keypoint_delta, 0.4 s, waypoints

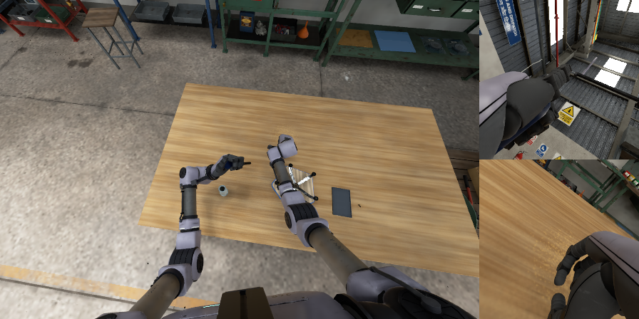R 237 859 416, 0 100 1, 27 -1 96, 2, tips 15 34 108, 22 59 109, 5 44 74, -11 40 66, -27 37 59. L 6 530 156, 78 -34 -53, -24 61 -75, 0, tips 67 -95 79, 22 -48 79, 5 -46 78, -11 -44 76, -29 -48 76. Base. Camera 890, 0 93 36, 100 0 0

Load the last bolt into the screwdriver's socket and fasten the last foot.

R500500500501500505499500496t500500500i500500501m500500500r500500500l500500500 L500499500500501500500501500t498499500i500500497m500500496r500500496l500501499 B499497487
